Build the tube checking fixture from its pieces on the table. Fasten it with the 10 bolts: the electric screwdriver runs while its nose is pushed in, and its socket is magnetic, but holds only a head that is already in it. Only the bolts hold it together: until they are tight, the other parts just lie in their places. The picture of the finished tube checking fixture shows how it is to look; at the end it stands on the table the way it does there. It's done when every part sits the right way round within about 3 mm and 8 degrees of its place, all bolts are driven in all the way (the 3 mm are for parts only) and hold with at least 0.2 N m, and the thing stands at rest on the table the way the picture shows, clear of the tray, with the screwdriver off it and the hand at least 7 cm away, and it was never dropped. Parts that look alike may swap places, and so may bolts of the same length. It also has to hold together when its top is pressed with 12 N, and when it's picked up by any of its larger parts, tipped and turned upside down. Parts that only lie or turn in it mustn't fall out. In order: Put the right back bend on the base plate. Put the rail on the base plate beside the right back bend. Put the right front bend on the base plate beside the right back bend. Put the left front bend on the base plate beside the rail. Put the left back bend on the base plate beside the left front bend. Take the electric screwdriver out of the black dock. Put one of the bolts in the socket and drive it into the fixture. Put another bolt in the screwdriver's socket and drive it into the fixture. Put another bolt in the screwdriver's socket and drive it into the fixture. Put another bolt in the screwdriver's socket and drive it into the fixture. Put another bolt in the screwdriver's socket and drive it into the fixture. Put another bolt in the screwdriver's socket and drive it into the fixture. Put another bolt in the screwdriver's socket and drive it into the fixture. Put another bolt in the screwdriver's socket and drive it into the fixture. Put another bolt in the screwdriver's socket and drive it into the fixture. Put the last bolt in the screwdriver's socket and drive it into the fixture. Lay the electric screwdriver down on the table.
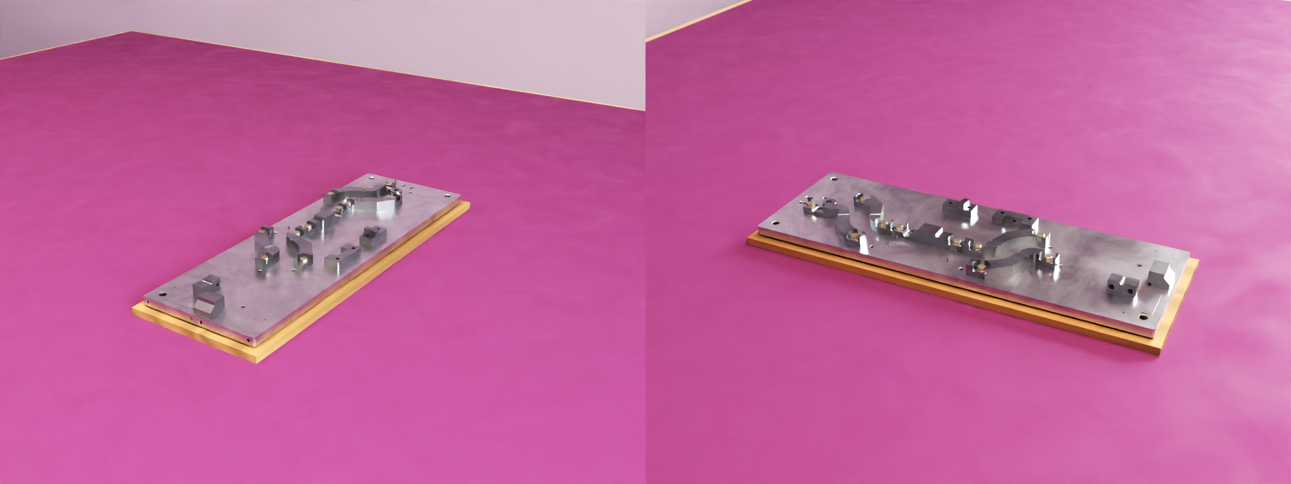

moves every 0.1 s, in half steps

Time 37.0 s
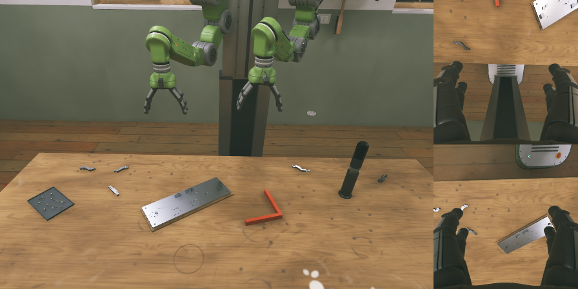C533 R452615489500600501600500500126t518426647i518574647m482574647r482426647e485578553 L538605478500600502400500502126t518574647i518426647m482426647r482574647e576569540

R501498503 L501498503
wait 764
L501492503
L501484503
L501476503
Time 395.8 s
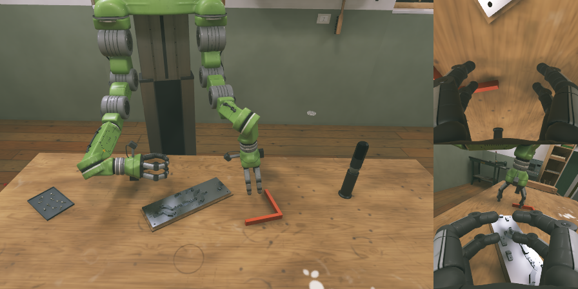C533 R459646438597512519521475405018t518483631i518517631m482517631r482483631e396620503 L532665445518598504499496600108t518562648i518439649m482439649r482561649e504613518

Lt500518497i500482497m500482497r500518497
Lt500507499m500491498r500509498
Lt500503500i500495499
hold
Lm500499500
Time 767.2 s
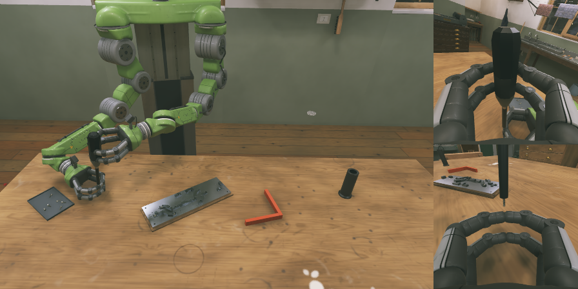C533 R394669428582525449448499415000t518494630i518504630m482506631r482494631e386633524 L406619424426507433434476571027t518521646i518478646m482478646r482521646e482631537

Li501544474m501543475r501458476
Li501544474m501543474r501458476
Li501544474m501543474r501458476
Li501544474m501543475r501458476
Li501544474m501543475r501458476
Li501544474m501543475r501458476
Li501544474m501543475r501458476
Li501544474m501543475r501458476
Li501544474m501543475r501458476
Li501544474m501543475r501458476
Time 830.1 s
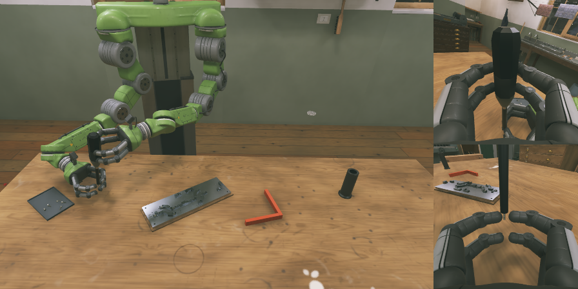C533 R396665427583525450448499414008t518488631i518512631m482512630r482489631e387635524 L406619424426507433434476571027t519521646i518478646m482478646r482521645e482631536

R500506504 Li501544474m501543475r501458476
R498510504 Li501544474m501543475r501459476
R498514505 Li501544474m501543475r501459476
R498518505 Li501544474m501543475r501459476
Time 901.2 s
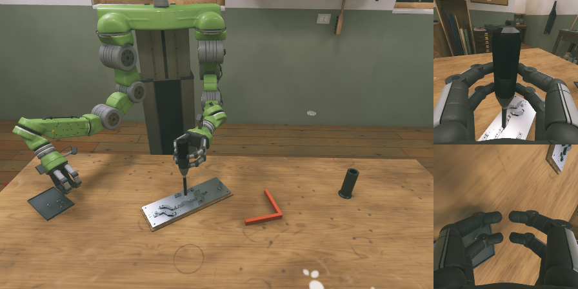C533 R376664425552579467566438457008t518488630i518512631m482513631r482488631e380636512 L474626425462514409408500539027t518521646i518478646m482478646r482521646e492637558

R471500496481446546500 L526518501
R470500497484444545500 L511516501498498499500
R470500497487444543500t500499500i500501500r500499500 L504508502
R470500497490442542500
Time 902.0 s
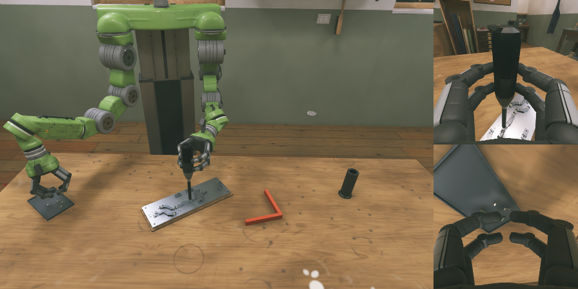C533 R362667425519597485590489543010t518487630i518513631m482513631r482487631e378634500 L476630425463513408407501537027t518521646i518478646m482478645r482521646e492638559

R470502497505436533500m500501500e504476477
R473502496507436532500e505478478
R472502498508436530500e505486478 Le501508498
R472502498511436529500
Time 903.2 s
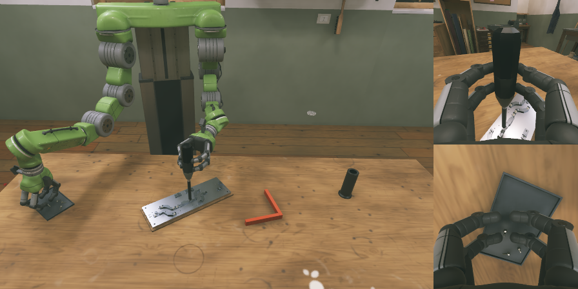C533 R348676425486599503523500597010t518487630i518513631m482514631r482487631e380633491 L476630425463513408407501537027t518521646i518478646m482478645r482521646e492638559

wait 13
Lr499459476
hold
hold
hold
hold
Li499543475r499459476
Li499543475r499459476
Li499543475r499459476
Li499543475r499459476
Li499543475r499459476
Li499543475r499459476
Li499543475m499543475r499459476
Li499543475m499543475r499459476
Li499543475m499543475r499459476
Li499543475m499543475r499459476
Li499543475m499543475r499459476
Li499543475m499543475r499459476
Li499543475m499543475r499459476
Li499543475m499543475r499459476
Li499543475m499543475r499459476
Li499543475m499543475r499459476
Li499543475m499543475r499459476
Li499543475m499543475r499459476
Li499543475m499543475r499459476
Li499543475m499543475r499459476
Li499543475m499543475r499459476
Li499543475m499543475r499459476
Li499543475m499543475r499459476
Li499543475m499543475
Li499543475m499543475
Li499543475m499543475
Li499543475m499543475
Li499543475m499543475
Li499543475m499543475
Li499543475m499543475
Li499543475m499543475
Li499543475m499543475
Li499543475m499543475r499459477
Li499543475m499543475r499459477
Li499543475m499543475r499459477
Li499543475m499543475
Li499543475m499543475
Li499543475m499543475r499459477
Li499543475m499543475r499459477
Li499543475m499543475r499459477
Li499543475m499543475r499459477
Li499543475m499543475r499459477
Li499543475m499543475r499459477
Li499543475m499543475r499459477
Li499543475m499543475r499459477
Li499543475m499543475r499459477
Li499543475m499543475r499459477
Li499543475m499543475r499459477
Li499543475m499543475r499459477
Li499543475m499543475r499459477
Li499543475m499543475r499459477
Li499543475m499543475r499459477
Li499543475m499543475r499459477
Li499543475m499543475r499459477
Li499543475m499543475r499459477
Li499543475m499543475r499459477
Li499543475m499543475r499459477
Li499543475m499543475r499459477
Li499543475m499543475r499459477
Li499543475m499543475r499459477
Li499543475m499543475r499459477
Li499543475m499543475r499459477
Li499543475m499543475r499459477
Li499543475m499543475r499459477
Li499543475m499543475r499459477
Li499543475m499543475r499459477
Li499543475m499543475r499459477
Li499543475m499543475r499459477
Li499543475m499543475r499459477
Li499543475m499543475r499459477
Li499543475m499543475r499459477
Li499543475m499543475r499459477
Li499543475m499543475r499459477
Li499543475m499543475r499459477
Li499543475m499543475r499459477
Li499543475m499543475r499459477
Li499543475m499543475r499459477
Li499543475m499543475r499459477
Li499543475m499543475r499459477
Li499543475m499543475r499459477
Li499543475m499543475r499459477
Li499543475m499543475r499459477
Li499543475m499543475r499459477
Li499543475m499543475r499459477
Li499543475m499543475r499459477
Li499543475m499543475r499459477
R502500501500498500500t500501500i500499500m500499500 Li499543475m499543475r499459477
R504502500500494500500 L500496504i499543475m499543475r499459477
R505506498500490500500 L498496504i499543475m499543475r499459477
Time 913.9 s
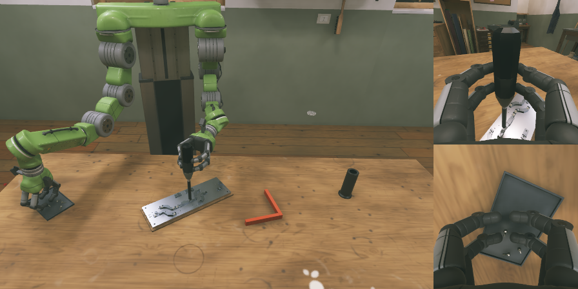C533 R348676424486599503521500598009t518488630i518513631m482513631r482487631e380633491 L476630425463513408407501537027t518521646i518478646m482478645r482521646e492638559

R505508498500488500500 L498498504500500500500i499543475m499543475r499459477
R504508500499490502500 L500502504i499543475m499543475r499459477
R501506503 L500506504i499543475m499543475r499459477
R501504503 L501508503i499543475m499543475r499459477
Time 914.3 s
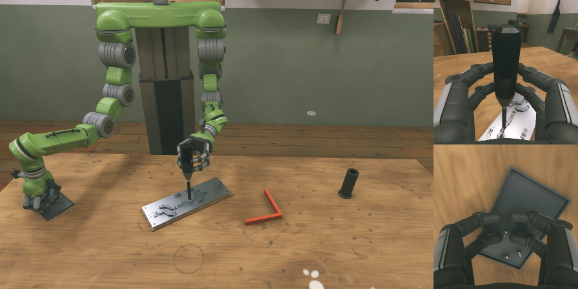C533 R349678424486599502515500599008t518488630i518512631m482513631r482487631e380634491 L476630426463513408407501537027t518521646i518478646m482478645r482521646e492638559

L501510503i499543475m499543475r499459477
Rt500504500i500495500m500495500r500505500 L501512503i499543475m499543475r499459477
L501512503i499543475m499543475r499459477
Rt500504500i500495500m500495500r500505500 Li499543475m499543475r499459477
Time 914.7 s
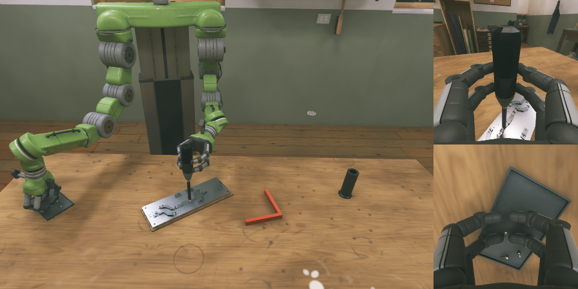C533 R349679424486599502515501599003t518491630i518509631m482510631r482490631e380634491 L476631426463513408407501537027t518521646i518478646m482478645r482521646e492638559

Rt500504500i500495500m500495500r500505500 L501510503i499543475m499543475r499459477
Rt500504500m500496500r500504500 Li499543475m499543475r499459477
Rt500501500i500499500m500499500r500501500 Lt501470485i499543474m499543475r499459477
Rt500500499i500497498m500497498r500503498 Li499543475m499543475r499459477
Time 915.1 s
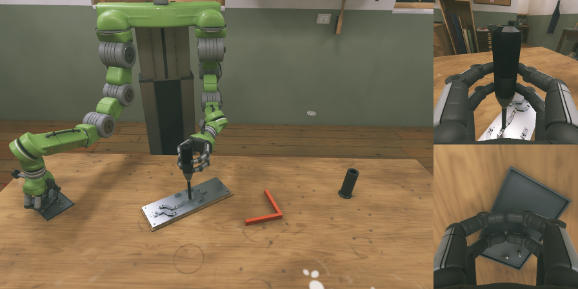C533 R349678424486599501515501599000t518494631i518507632m482507631r482493631e380634491 L476631426463513408407501537027t518521646i518478646m482478645r482521645e492638559

R501496503t500500498i500496496r500504497 Li499543475m499543475r499459477
R501492503t500501498 Li499543475m499543475r499459477
R503488503m500496498 Li499543475m499543475r499459477
R503486503 Li499543475m499543475r499459477
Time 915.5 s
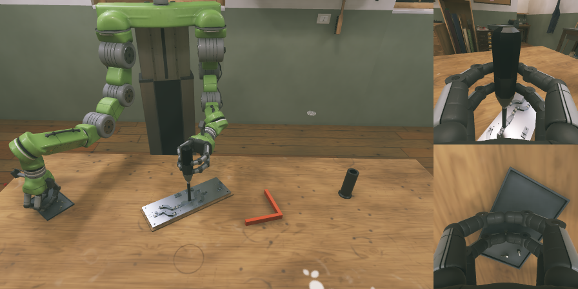C533 R349678424485599502515501599000t518493630i518505630m482507631r482493631e381634492 L476632425463513408407501537027t519521646i518478646m482478645r482521646e492638560

R502488501i500497499 Li499543475m499543475r499459477
R500490500 Li499543475m499543475r499459477
Li499543475m499543475r499459477
Li499543475m499543475r499459477
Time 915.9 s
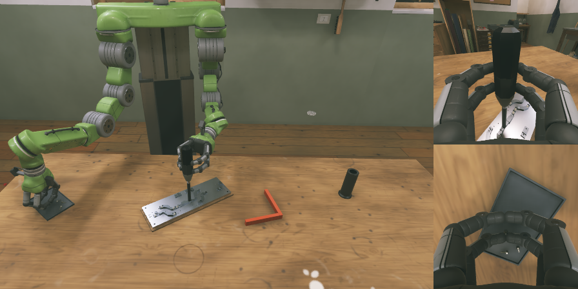C533 R349676424485599502515501599000t518493630i518505630m482507631r482493631e380633491 L476632426463513408407502537027t519521646i518478646m482478646r482521646e492639560

Li499543475m499543475r499459477
Li499543475m499543475r499459477
Li499543475m499543475r499459477
Li499543475m499543475r499459477
Li499543475m499543475r499459477
Li499543475m499543475r499459477
Li499543475m499543475r499459477
Li499543475m499543475r499459477
Li499543475m499543475r499459477
Li499543475m499543475r499459477
Li499543475m499543475r499459477
Li499543475m499543475r499459477
Li499543475m499543475r499459477
Li499543475m499543475r499459477
Li499543475m499543475
Li499543475m499543475
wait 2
R501492503 L501502503
R501486503 L501506503
R504482502498504499500 L501508503
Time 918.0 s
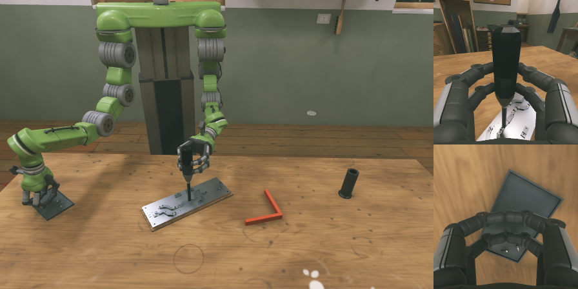C533 R349674424486599501515501599000t518493630i518505630m482507631r482493631e380633491 L476633426463513408407502537027t519521646i518478646m482478646r482521646e492639560

R504480502498508499500 L504508502
R506478501498512499500 L502508501
R511480501498518499500 L501510503
R513482501496524498500
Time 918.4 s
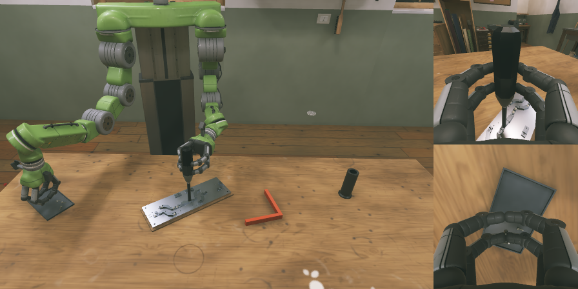C533 R351670424486599501526503596000t518493630i518505630m482507631r482493631e381630491 L476634426463513408407502537027t519521646i518478646m482478645r482521646e492639560

R514486502496528498500
R519492502496534498500
R521496503495536498500
R520500505495536498500
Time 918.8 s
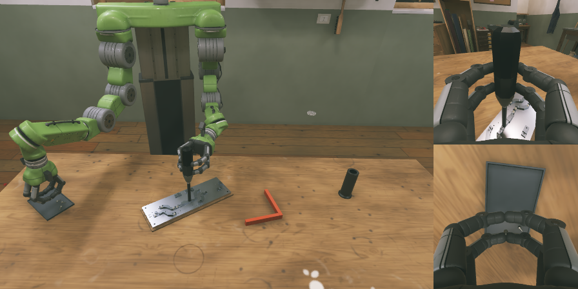C533 R355669424488599501550505587000t518493630i518505630m482507631r482493631e382628492 L476634426463513408407502537027t519521646i518478646m482478645r482521646e492639560

R518500504495538498500
R519498502496538498500 Lt499470486
R519498502496536498500 L502508501
R521500503496536498500
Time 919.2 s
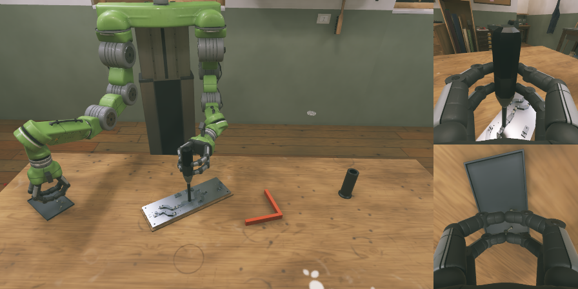C533 R359669424490599501572507569000t518493630i518505630m482507631r482493631e383627493 L476634426463513408407501537027t518521646i518478646m482478645r482521646e492639560

R521500503495538498500
R521498503495538498500 L501506503
R521498503496536498500
R521498503496536498500
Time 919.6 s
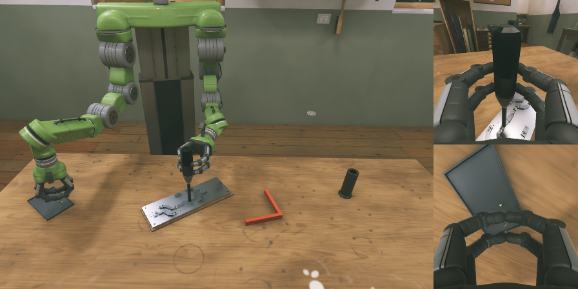C533 R364669424491600500589508546000t518493630i518505630m482507631r482493631e385626495 L476634426463513408407501537027t518521646i518478646m482478645r482521646e492639560

R521500503497538497500 L502508501
R521498503497538497500
R521498503497536497500 L501506503
R521498503496536498500 L501506503
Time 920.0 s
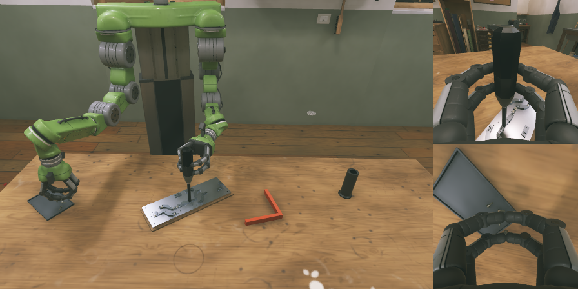C533 R368669424494600500598506519000t518493630i518505630m482507631r482493631e386624497 L476634426463513408407501537027t518521646i518478646m482478645r482521646e492639560

R519498502496538498500
R519498502497538497500 L500508500
R519498502497536497500e505500504
R521498503497536497500 L501508503t500470485
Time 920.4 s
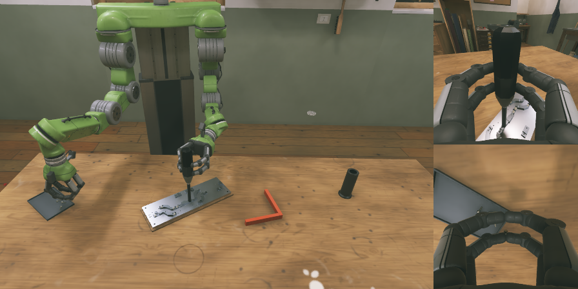C533 R373669423496600499599504490000t518493630i518505630m482507631r482493631e388624498 L476634425463513408407501537027t518521646i518478646m482478645r482521646e492639559

R521500503497536497500
R521498503497538497500
R521500503499538497500
R519500502499536497500
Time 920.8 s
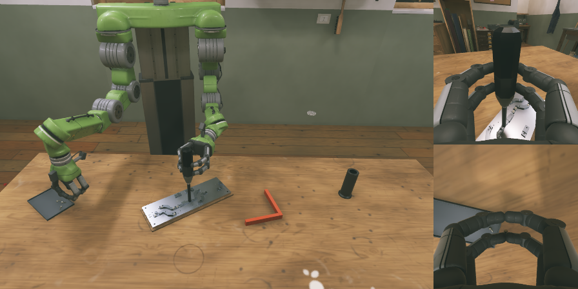C533 R377669423497600499593502463000t518493630i518505630m482507631r482493631e389622499 L476634426463513408407501537027t518522646i518479645m482479645r482522646e492640560

R519498502497536497500 L499508502
R518498504497538497500 Li500541477m500540477r500456474
R520500505500538496500
R519498502500536496500
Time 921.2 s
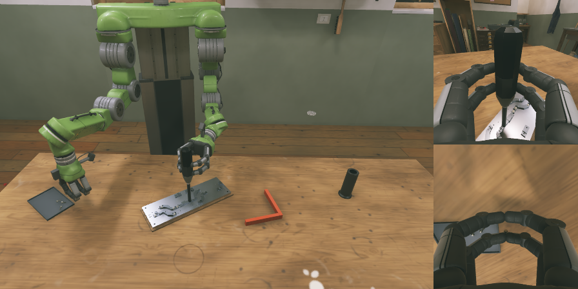C533 R380669423500600498578499438000t518493630i518505630m482507631r482493631e390621501 L476634426463513408407501537027t518522646i518479645m482479645r482522646e492640560

R519498502499536497500
R518500504499538497500
R520500505500538496500 L501508503
R519500502500536496500
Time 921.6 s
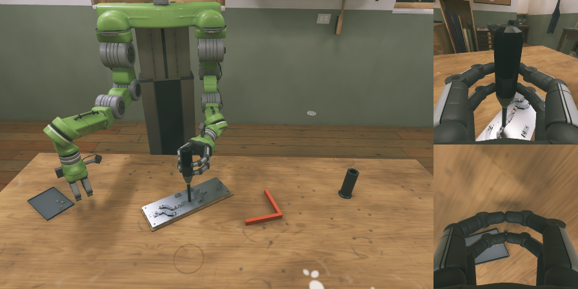C533 R384669423502600497558497418000t518493630i518505630m482507631r482493631e391619502 L476634426463513408407501537027t518522646i518479645m482479645r482522646e492640560

R519500502500536496500 Lt500468484
R519498502500536496500
R519498502500538496500e505502504 Li500541478m500540478
R521498503500538496500e505510502
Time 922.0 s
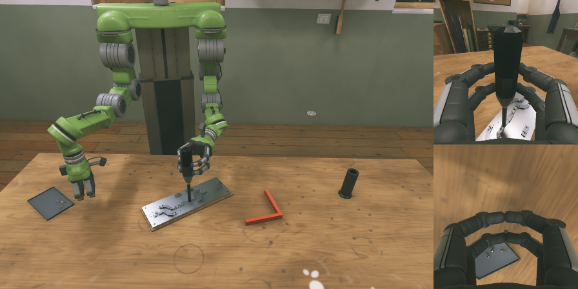C533 R388669423504600497532495406000t518493630i518505630m482507631r482493631e392618503 L476634426463513408407501537027t518522646i518479645m482479645r482522646e492640560

R520500505502536496500 Le500496500
R518498504501536498500e505500504 Li500541477m500541477
R518498504500538496500
R520500505500538496500e505512504 Li500542477
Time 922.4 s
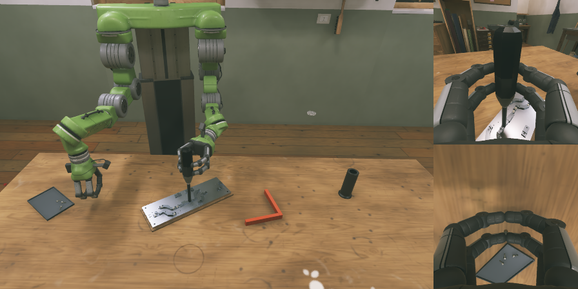C533 R391669424506600496505496400000t518493630i518505630m482507631r482493631e393619505 L476634426463513408407501537027t518522646i518479645m482479645r482522646e492640560

R519498502502536496500 Le500496500
R519500502502536496500e504504502
R519498502500538496500e504510502
R520504505502536495500 Le500500500
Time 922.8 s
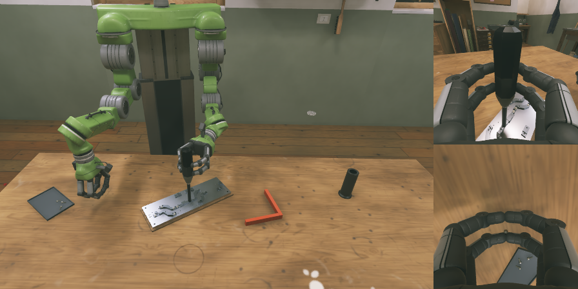C533 R395669425508600495477497403000t518493630i518505630m482507631r482493631e394621505 L476634426463513408407501537027t518522646i518479645m482479645r482522646e492640560

R519500502502534495500
R517508501502532496500
R514516502501528498500
R512520503501522498500
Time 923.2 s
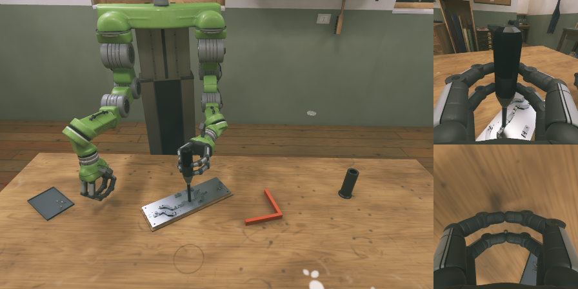C533 R398671425509599495455499411000t518493630i518505630m482507631r482493631e395620506 L476634426463513408407501537027t518522646i518479645m482479645r482522646e492639560

R510524502501518498500e502518505
R506526501499512497500
R504526500499506497500
R502522501
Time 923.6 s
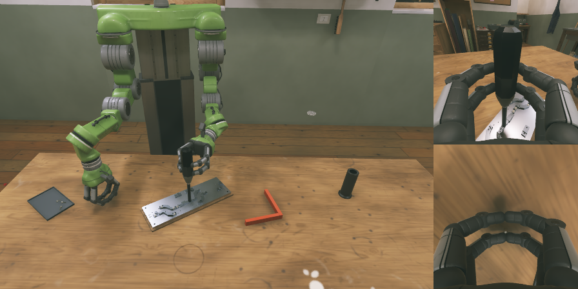C533 R399677425510599494448500414000t518493630i518505630m482507631r482493631e396623507 L476634426463513408407501537027t518522646i518479645m482479645r482522646e492640560

R499516502 Lr500457474
R499510502
R499506502
hold
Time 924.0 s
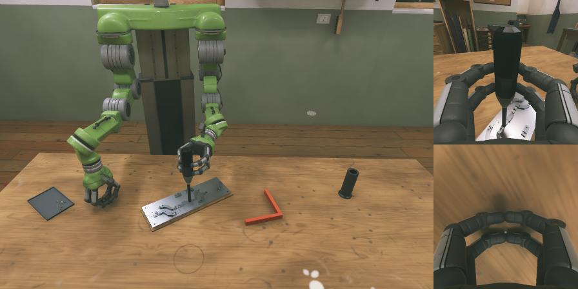C533 R399679425510599494448500414000t518493630i518505630m482507631r482493631e395625507 L476634426463513408407501537027t518521646i518479645m482479645r482522646e492640560

hold
Rt500499500i500500499m500499498r500501498
Rt500496500i500505500m500503499r500497499
Rt500495501i500508501m500507500r500494500 Lm500541478
